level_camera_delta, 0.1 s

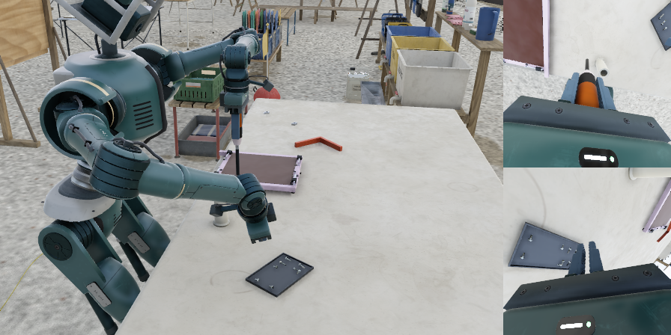R 28 651 1059, 16 83 54, -20 -51 84, 9. L -37 483 1322, 0 100 -1, -16 -1 -99, 30. Base. Camera 738, 0 41 91, 100 -1 0

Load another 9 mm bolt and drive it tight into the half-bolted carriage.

R507514498484528520501 L495503552501500500470 B500500500
